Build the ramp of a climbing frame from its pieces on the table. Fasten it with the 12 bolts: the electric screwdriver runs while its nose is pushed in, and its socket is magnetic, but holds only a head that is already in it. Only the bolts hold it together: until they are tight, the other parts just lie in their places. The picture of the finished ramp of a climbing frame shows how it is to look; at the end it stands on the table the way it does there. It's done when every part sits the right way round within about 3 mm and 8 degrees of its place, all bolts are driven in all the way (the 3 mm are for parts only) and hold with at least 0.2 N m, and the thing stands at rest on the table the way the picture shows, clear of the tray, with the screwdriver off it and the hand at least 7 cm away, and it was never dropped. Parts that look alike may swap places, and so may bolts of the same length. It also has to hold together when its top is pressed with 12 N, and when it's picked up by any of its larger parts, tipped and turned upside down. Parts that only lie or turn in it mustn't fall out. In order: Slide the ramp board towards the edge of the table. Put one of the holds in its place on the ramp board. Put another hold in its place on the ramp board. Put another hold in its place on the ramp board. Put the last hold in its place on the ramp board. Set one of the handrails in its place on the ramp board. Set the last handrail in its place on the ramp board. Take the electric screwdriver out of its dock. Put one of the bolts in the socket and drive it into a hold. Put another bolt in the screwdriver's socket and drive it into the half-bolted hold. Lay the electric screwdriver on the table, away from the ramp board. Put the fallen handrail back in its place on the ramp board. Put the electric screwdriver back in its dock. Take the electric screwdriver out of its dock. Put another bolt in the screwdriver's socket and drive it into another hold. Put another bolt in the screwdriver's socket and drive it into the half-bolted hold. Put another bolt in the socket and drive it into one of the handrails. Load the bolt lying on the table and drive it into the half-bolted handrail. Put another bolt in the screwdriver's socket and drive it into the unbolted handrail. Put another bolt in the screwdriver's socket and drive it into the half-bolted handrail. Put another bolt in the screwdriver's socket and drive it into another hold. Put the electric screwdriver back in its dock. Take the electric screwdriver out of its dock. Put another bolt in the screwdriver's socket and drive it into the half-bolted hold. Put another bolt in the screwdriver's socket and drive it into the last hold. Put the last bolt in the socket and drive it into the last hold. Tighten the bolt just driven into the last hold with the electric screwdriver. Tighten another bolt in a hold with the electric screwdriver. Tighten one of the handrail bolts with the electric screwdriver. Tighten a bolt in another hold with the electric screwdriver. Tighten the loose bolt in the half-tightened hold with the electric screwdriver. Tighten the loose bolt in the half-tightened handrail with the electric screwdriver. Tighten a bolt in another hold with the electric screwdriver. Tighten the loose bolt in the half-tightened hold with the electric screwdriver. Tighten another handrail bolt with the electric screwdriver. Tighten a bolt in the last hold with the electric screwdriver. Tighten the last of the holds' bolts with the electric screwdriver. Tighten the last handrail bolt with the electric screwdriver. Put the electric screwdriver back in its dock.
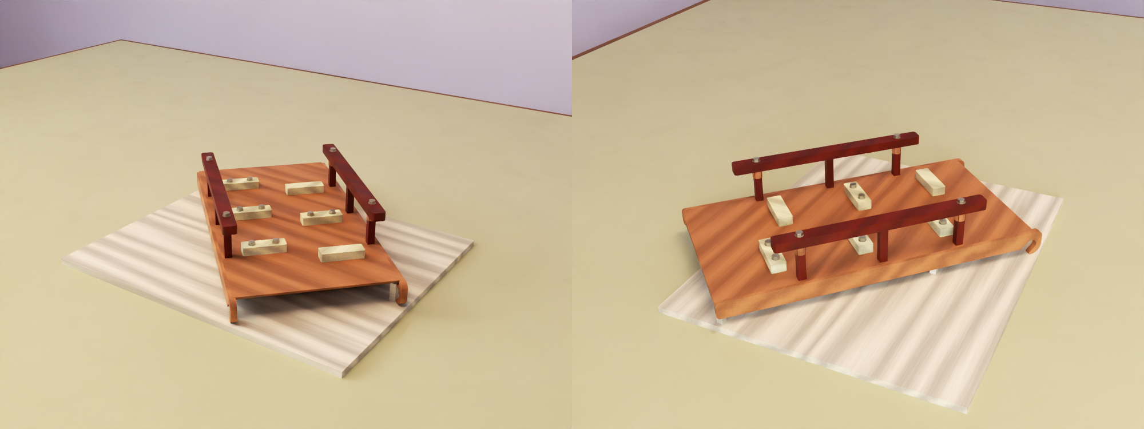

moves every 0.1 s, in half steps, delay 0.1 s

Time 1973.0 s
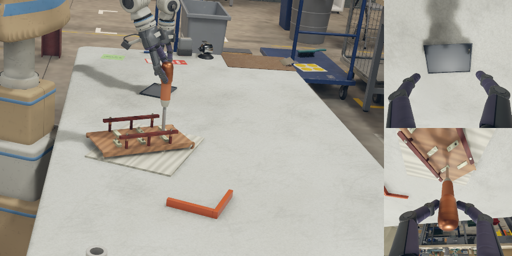C521 R493627688543590496514498599029t500477645i500522645e425548656 L488658818500600500533500595114t500565646i500435647e458561854

hold
hold
hold
hold
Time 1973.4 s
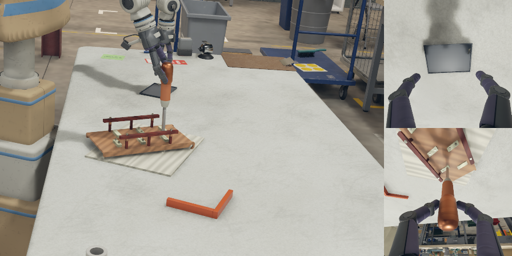C521 R493627688543590496514498599029t500477645i500522645e425548655 L488658818500600500533500595114t500565646i500435647e458561854

hold
R496504499
R496504501
hold
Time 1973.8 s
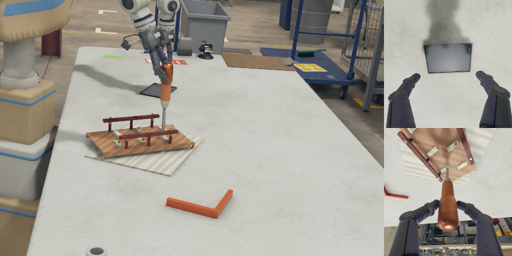C521 R493627688543590496514498599029t500477645i500522645e425548655 L488658818500600500533500595114t500565646i500435647e458561854

hold
R497504496
R497502496
R495496497
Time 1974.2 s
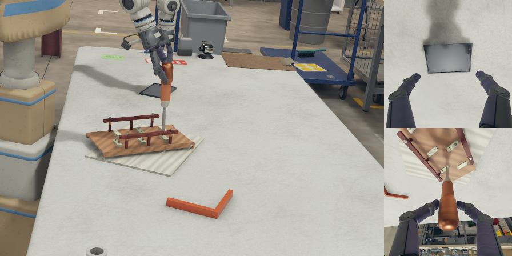C521 R493627688543590496514498599029t500477645i500522645e425548656 L488658818500600500533500595114t500565646i500435647e458561854

R496494499
hold
hold
hold
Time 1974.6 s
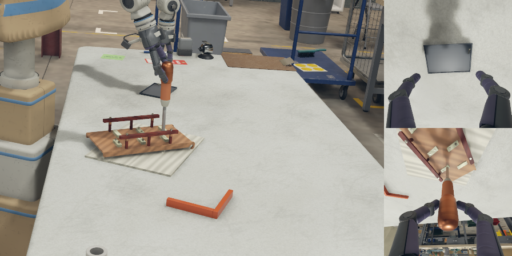C521 R493627688543590496514498599029t500477645i500522645e425548656 L488658818500600500533500595114t500565646i500435647e458561854

hold
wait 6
R498492498
R498468498
R500446498
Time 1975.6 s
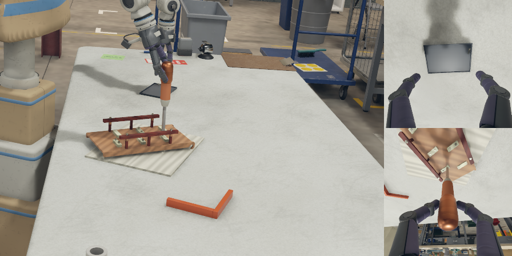C521 R493626688543590496514498599029t500477645i500522645e425548656 L488658818500600500533500595114t500565646i500435647e458561854

R498454498
hold
R496494499
hold
